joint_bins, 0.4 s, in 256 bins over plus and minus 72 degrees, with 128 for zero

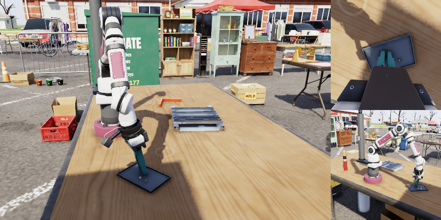R joints 83 45 104 12 42 -132, 101 -383 18, 22 8 -97, 33 -94 0, 6. Camera 49 -1078 455, 17 93 -32, 98 -18 0

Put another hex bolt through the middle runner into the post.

116 122 132 97 121 167 0
